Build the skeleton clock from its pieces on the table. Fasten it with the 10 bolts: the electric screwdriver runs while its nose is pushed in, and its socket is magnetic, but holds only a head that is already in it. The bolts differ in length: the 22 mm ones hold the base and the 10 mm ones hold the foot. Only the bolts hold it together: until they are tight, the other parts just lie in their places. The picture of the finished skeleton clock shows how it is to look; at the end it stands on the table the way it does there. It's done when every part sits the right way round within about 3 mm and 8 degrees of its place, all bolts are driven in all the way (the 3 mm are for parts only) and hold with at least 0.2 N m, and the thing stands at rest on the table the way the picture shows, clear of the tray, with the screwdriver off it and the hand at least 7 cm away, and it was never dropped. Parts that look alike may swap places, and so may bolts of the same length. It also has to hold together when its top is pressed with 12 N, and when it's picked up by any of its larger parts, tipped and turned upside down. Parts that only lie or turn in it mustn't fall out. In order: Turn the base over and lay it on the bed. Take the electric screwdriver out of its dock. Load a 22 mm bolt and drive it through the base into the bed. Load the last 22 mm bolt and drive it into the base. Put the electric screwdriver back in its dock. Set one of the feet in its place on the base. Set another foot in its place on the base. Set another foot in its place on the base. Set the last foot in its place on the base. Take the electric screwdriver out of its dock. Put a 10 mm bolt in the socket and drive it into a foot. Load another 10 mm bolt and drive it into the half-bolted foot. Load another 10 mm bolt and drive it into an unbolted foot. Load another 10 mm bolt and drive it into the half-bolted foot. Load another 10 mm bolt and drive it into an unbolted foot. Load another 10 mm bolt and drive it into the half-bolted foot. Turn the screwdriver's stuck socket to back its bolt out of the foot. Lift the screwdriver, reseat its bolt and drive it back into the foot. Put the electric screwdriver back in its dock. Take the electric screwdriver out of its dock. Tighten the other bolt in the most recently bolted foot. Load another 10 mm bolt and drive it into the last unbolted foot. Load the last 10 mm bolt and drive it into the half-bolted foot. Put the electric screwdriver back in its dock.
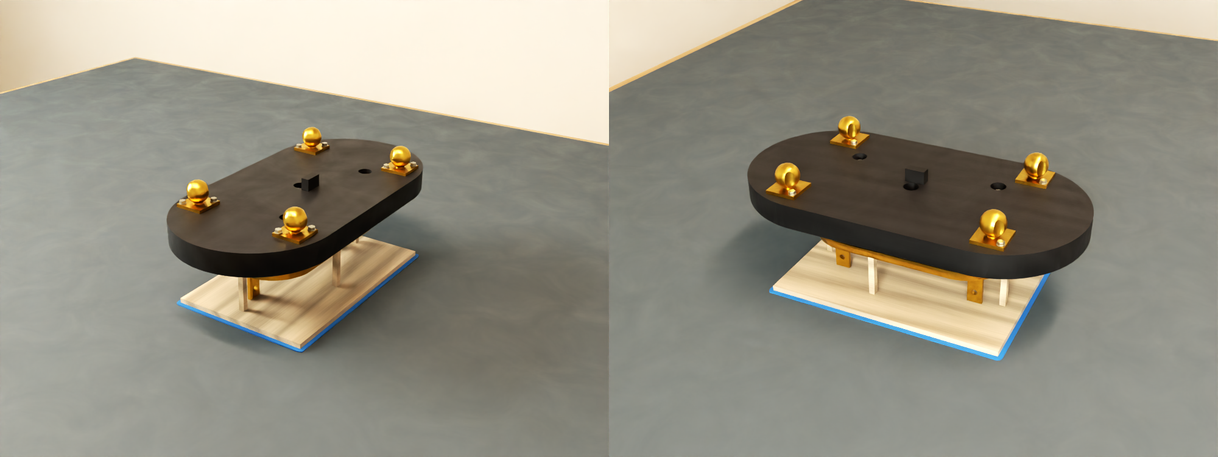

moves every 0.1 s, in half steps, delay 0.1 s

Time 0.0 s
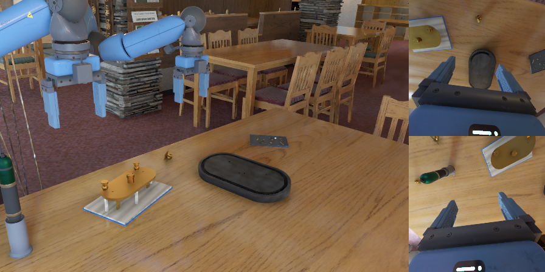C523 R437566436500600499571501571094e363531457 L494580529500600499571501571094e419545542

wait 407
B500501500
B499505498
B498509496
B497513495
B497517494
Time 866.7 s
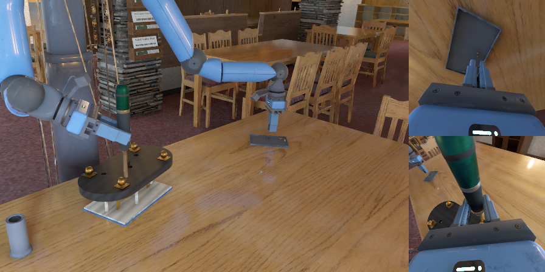C523 R459582454588545516518500402030e371573513 L574632595500600498489501599009e495563592

R501506508 L500532498
R499508504 L500522498
R498508500 L500514500
R498506500 L498510500500500500491
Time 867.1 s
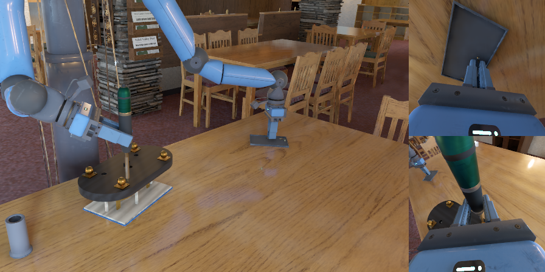C523 R459584455588545516518500402030e370573514 L574639595500600498489502599009e496562592

R498506500 L498506500
R500506502
R500506502
R500506500
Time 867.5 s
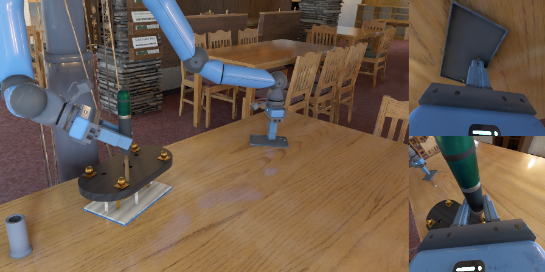C523 R459585455588545516518500402030e370573515 L574639595500600499489501599002e497562592

hold
hold
hold
hold
hold
R502504500
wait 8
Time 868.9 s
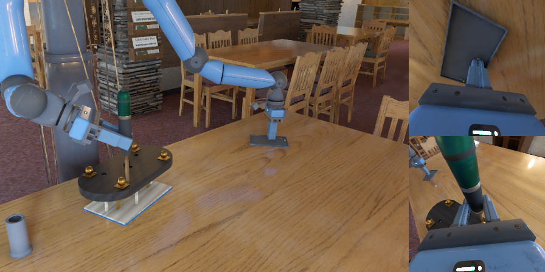C523 R459586455588545516518500402030e370573515 L574639595500600499489501599002e497562592

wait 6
R502498500
R502494500
R502498500
R502502500
R500504500
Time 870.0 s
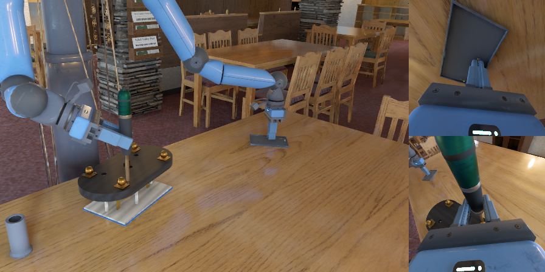C523 R459585455588545516518500402030e370573515 L574639595500600499489501599002e497562592

R500506500
hold
hold
hold
hold
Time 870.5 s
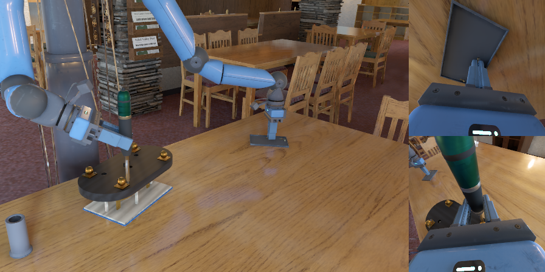C523 R459586455588545516518500402030e370573515 L574639595500600499489501599002e497562592

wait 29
R500502500
R500494500
R500486498
R501480494
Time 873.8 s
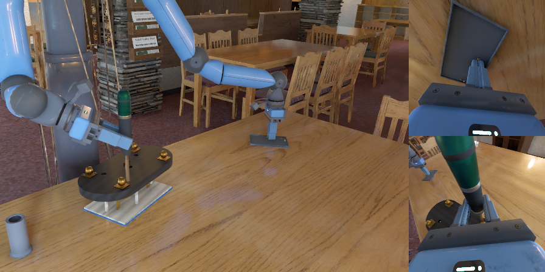C523 R459585455588545516518500402030e370573515 L574639595500600499489501599002e497562592

R498480490
R496484486500500498500
R498488486
R499494492
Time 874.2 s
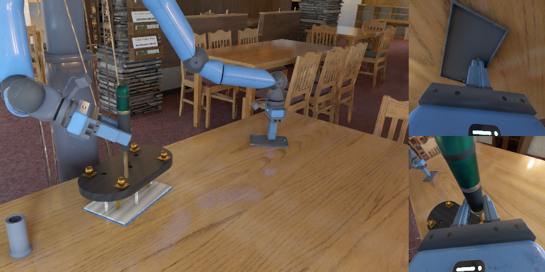C523 R459582453588545516518500402030e371573513 L574639595500600499489501599002e497562592

hold
hold
hold
hold
hold
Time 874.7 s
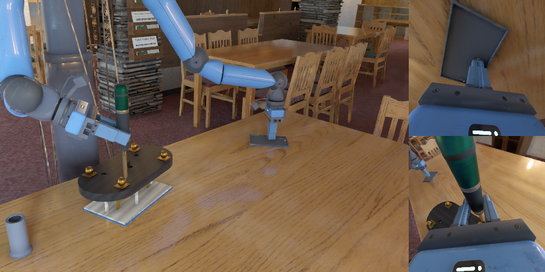C523 R459581452588545516518500402030e371572512 L574639595500600499489501599002e497562592

hold
hold
hold
hold
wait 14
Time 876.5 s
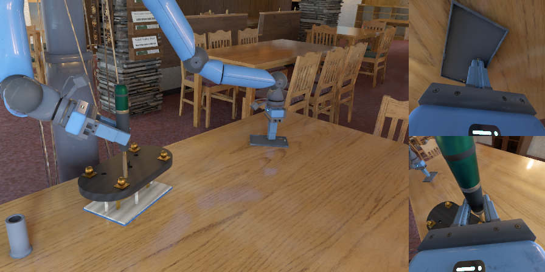C523 R459581452588545516518500402030e371572512 L574639595500600499489501599002e497562592

hold
hold
hold
hold
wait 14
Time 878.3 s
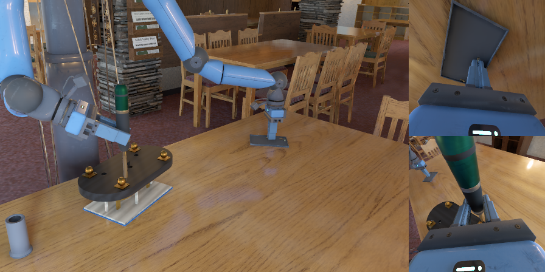C523 R459581452588545516518500402030e371572512 L574639595500600499489501599002e497562592

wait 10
R501500504
R502502510
R502504514
R502504512
